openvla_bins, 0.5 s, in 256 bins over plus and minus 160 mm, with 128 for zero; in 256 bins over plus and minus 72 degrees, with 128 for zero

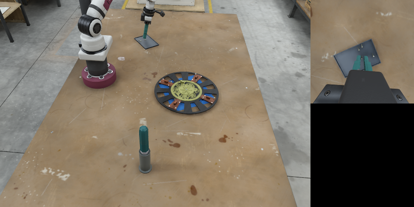R -65 -419 1549, -19 71 68, -3 -69 72, 10. Camera 1563, 0 -72 -69

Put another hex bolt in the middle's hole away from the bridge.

137 137 137 127 127 127 32
